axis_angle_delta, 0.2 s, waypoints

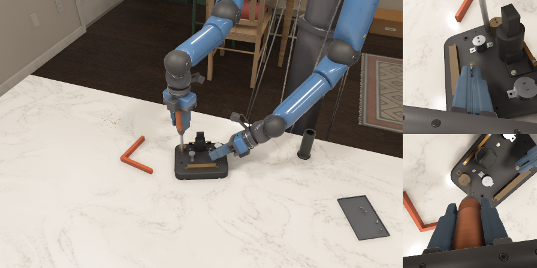R 560 -36 929, 0 1 -100, -25 97 1, 32. L 507 67 823, 68 -51 -53, -73 -53 -43, 2. Base. Camera 1082 658 1674, -49 -55 -68, -75 66 0

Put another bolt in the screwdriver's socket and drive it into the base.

right position: 0.0 -0.1 -0.4; rotation: 0.50 -0.86 0.08 0.3; gripper: 0.0
left position: 0.3 -0.5 -1.7; rotation: -0.98 -0.03 0.21 0.4; gripper: 0.0
base: 0.0 0.0 0.0
